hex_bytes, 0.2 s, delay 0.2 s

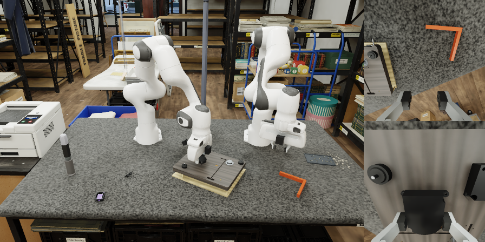R 95 782 1172, 0 100 0, 53 0 85, 49. L 457 660 1073, 0 100 0, 85 0 -52, 39. Camera 879, 0 44 90, 100 0 0

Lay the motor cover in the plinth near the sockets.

7FD8028668017FF7E3842800800800800800800831
